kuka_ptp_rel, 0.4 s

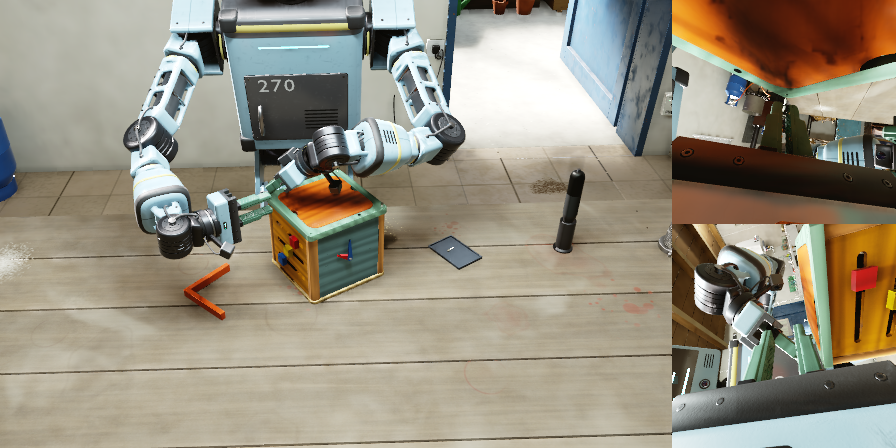R joints 81 19 -66 45 -29 99 -9, 512 -62 242, -52 85 1, -1 1 -100, 24. L joints 78 19 -62 94 101 -78 127, 408 -52 224, -37 -65 -66, 88 -48 -3, 6. Torso joints 465. Base. Camera 1756 80 1049, -82 1 -57, 2 100 -2

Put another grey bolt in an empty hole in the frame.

L: PTP_REL {A1 -0.14, A2 -0.09, A3 -0.09, A4 -0.16, A5 -0.14, A6 0.09, A7 -0.17}
L: GRIP(0.1)
